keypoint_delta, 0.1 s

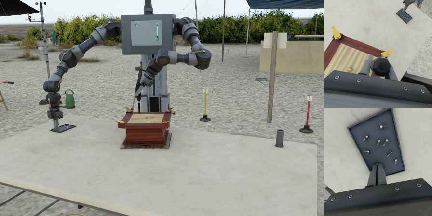R -729 683 2104, 0 100 0, 79 0 -61, 2. L -162 426 1965, -58 81 -5, -9 0 100, 31. Base. Camera 698, -1 26 97, 100 2 0

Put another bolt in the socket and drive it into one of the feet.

R500501500503500497496500502 L500499500502500469497500531 B500500500
